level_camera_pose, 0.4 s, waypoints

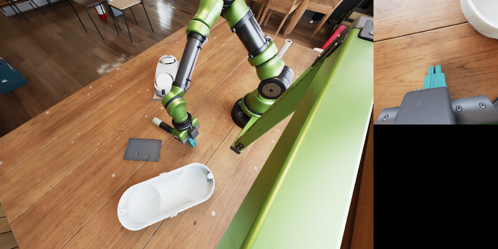R 24 498 179, 28 93 -23, -65 0 -76, 2. Camera 527, 0 88 47, 100 0 0
R506625295528593477435500424002

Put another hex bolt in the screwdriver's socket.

R506625295528593477435500424020
